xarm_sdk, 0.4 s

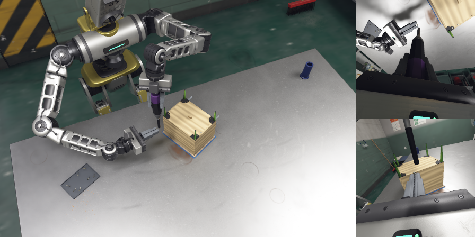R 457 -16 935, -1 100 -9, 100 1 0, 2. L 472 -6 1132, 25 -18 -95, 62 79 1, 34. Base. Camera 1176 -326 2148, -49 29 -82, 52 85 -1
right.set_servo_cartesian([457.4, -16.3, 935.3, -178.9, -85.0, 89.5])
right.set_gripper_position(13)
left.set_servo_cartesian([472.2, -6.2, 1132.4, 179.5, 17.8, 141.6])
left.set_gripper_position(260)
base.move(0.0, 0.0, 0.0)

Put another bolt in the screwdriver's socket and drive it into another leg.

right.set_servo_cartesian([457.2, -16.1, 935.6, -179.0, -85.0, 89.5])
right.set_gripper_position(3)
left.set_servo_cartesian([467.3, -15.0, 1134.5, 179.6, 17.8, 141.6])
left.set_gripper_position(183)
base.move(-0.1, 0.0, 0.0)
